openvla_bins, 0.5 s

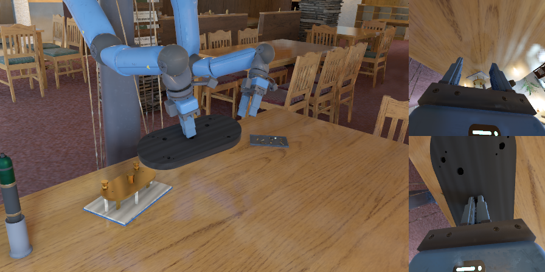R -43 -14 1037, 14 76 63, 48 51 -72, 8. L 151 -82 1305, -29 95 -10, 43 3 -90, 62. Base. Camera 573, 3 -92 -38

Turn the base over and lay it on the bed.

68 152 111 100 72 105 1 168 131 171 193 34 98 181 128 128 128
